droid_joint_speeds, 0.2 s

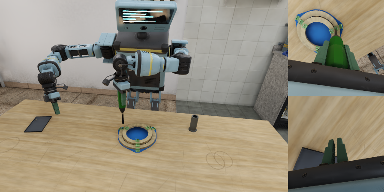R joints 91 84 -75 103 -86 61 -130, 473 -459 69, 24 24 -94, 52 79 33, 7. L joints 124 2 -87 77 95 -94 22, 507 -51 203, -1 0 -100, -80 -60 1, 33. Torso joints 385. Base. Camera 1271 146 656, -88 -9 -47, -12 99 2

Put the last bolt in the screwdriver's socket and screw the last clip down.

[-0.05, 0.07, 0.07, -0.34, -0.31, 0.00, -0.89, 0.92, 0.00, 0.00, 0.00, 0.00, 0.00, 0.00, 0.00, 1.00, 0.000, 0.000, 0.000, 0.00]
